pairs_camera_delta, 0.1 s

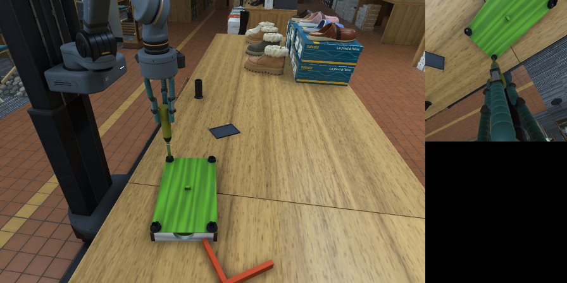R -146 -79 801, 0 80 61, -1 61 -79, 34. Base. Camera 610, 2 -82 -57

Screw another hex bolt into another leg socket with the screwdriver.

position x=+0 y=+12 z=-16 rotation rx=+5.5 ry=+0.3 rz=+0.3 grip=-9 | base forward=+0 left=+0 turn_left=+0.0
